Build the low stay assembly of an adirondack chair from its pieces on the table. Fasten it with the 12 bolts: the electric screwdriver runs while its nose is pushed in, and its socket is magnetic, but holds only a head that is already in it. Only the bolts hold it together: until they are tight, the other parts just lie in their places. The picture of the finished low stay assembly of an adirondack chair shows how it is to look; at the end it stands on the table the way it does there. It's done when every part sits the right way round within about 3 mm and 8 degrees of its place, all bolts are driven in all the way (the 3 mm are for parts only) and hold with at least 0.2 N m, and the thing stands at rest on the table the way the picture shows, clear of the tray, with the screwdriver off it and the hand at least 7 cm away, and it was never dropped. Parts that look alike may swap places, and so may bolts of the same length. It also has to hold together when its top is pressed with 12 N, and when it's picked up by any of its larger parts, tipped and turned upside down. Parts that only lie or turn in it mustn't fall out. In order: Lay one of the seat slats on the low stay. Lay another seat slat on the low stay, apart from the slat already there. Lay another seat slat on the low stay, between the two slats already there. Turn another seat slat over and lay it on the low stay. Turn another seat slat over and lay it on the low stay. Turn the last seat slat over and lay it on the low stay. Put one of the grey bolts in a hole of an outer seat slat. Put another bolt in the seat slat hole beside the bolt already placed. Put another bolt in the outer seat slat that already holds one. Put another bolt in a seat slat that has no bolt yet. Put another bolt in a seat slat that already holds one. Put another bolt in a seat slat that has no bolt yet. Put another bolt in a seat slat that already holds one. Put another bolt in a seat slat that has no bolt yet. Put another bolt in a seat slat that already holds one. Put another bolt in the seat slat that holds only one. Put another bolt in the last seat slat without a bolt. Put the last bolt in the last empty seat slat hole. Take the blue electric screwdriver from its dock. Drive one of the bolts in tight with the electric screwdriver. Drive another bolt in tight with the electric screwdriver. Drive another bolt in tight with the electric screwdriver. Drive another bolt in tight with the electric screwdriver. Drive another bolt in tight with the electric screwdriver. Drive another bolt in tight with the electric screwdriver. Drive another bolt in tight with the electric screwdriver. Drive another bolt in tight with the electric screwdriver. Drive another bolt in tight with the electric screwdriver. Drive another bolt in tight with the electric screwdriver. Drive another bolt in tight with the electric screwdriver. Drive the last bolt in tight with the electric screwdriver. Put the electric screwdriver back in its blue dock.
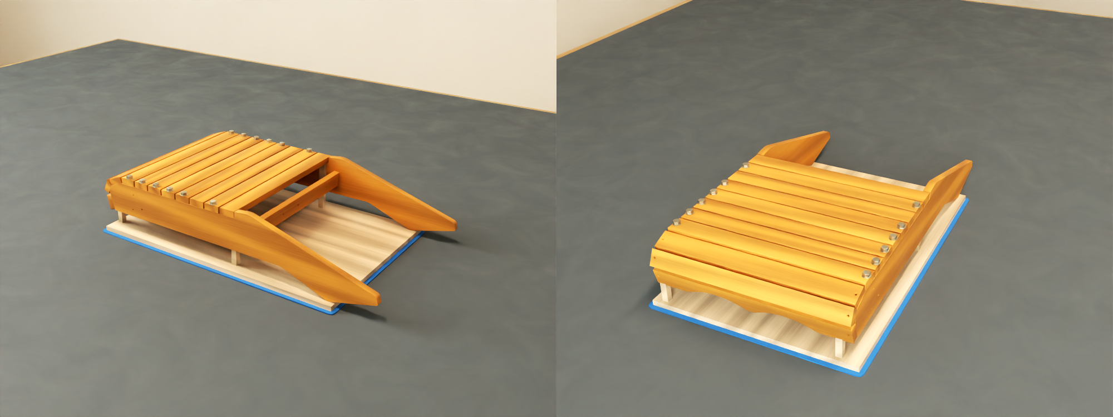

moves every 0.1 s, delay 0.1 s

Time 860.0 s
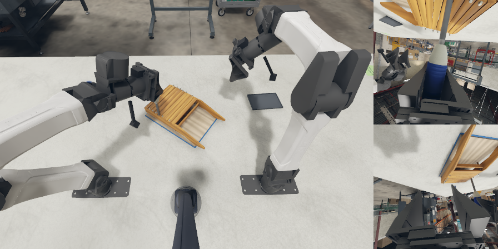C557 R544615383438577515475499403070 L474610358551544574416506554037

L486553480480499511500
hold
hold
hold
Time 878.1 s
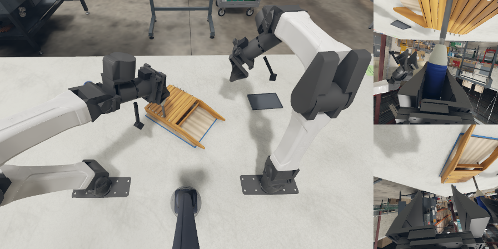C557 R544615383438577515475499403070 L480610356557543570421506561036

hold
hold
hold
hold
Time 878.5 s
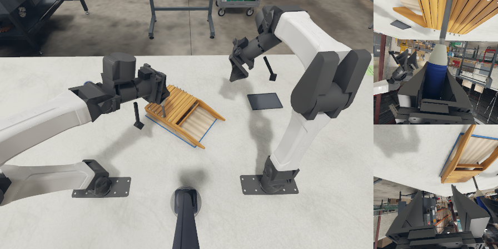C557 R544615383438577515475499403070 L480610356557543570421505561037

L480552480483499516500
L486535487489499511500
L493513496497499505500
L497489503505499500500
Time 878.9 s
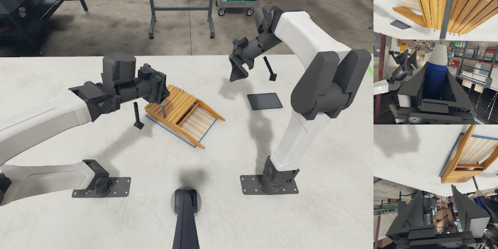C557 R544615383438577515475499403070 L480610356557543570421505561037

L501467508512499494500
L502457510515499492500
L503451512516500491500
L503450512517500491500
